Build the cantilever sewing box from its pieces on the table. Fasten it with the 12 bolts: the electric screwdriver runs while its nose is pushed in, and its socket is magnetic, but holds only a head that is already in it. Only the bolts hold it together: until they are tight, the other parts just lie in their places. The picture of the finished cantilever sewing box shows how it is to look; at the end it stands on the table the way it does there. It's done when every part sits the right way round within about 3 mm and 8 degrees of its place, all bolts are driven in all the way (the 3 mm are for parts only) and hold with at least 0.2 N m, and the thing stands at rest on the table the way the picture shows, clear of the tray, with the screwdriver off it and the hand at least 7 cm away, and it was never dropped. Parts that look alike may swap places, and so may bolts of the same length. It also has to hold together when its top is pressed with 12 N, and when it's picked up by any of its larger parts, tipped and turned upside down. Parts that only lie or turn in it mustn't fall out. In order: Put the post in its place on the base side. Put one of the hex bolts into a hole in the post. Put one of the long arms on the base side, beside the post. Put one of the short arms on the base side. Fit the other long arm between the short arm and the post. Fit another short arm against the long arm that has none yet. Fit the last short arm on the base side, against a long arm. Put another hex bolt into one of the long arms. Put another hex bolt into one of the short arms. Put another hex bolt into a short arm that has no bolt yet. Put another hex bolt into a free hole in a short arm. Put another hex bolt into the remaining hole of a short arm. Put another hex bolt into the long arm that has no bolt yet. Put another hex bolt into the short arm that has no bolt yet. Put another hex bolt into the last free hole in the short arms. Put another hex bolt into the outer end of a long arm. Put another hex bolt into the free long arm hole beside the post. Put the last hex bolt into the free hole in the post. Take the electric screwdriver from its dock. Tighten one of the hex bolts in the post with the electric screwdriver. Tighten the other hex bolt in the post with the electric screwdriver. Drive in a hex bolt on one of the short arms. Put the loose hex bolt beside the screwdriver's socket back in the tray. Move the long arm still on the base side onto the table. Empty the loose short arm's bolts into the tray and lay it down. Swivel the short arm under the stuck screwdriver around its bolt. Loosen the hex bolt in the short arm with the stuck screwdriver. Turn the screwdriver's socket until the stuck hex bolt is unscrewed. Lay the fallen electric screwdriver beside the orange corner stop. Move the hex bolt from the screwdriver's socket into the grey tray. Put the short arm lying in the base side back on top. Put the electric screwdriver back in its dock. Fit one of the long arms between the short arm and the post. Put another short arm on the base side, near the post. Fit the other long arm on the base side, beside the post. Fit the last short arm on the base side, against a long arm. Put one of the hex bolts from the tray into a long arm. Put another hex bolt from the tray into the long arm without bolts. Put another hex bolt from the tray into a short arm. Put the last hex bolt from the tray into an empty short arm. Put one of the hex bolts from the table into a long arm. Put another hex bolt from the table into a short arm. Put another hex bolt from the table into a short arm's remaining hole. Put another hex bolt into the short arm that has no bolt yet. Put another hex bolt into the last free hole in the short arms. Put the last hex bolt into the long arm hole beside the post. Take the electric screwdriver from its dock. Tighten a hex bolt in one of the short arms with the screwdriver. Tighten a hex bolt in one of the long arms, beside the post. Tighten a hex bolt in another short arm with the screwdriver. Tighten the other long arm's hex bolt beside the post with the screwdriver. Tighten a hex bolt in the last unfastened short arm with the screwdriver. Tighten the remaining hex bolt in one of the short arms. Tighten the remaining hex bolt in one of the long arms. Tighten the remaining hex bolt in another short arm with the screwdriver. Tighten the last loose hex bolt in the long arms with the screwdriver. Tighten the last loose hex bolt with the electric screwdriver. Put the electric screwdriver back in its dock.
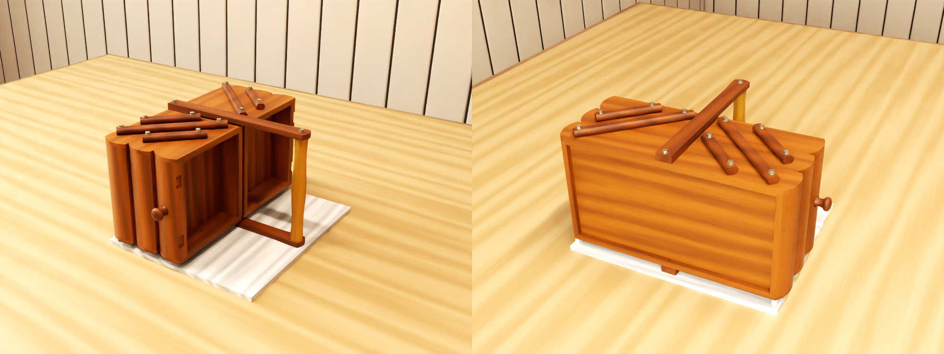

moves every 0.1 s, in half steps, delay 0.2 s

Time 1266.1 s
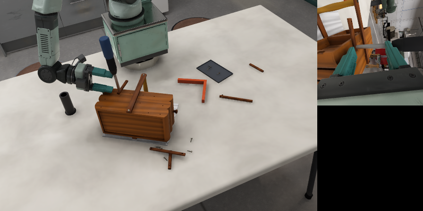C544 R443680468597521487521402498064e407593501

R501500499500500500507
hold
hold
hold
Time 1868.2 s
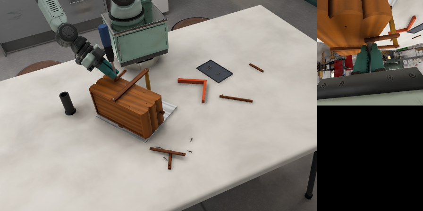C544 R443685485571568483523501597010e375587547

R500502497503464500500
R502502496503466500500
R500500497503464500500
R502500496503462500500
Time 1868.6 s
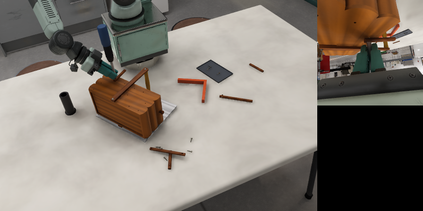C544 R443685485574568503495501600010e377590539

R500500497504462502500
R502502496503464500500
R503502497503464500500
R503502494501466501500
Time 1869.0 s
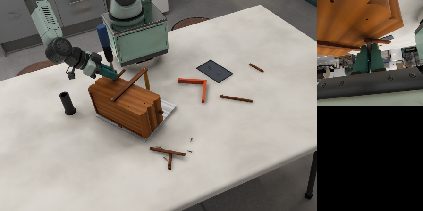C544 R443685485570568524466501594010e379593530

R503502494501464501500
R504502493501466501500
R503500494501464501500
R502500496503464503500
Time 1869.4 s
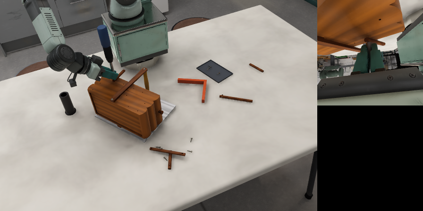C544 R443685485560568542442502581010e383596521

R504500496504466502500
R504498499504464502500
R503500497501464501500
R503500497501464501500
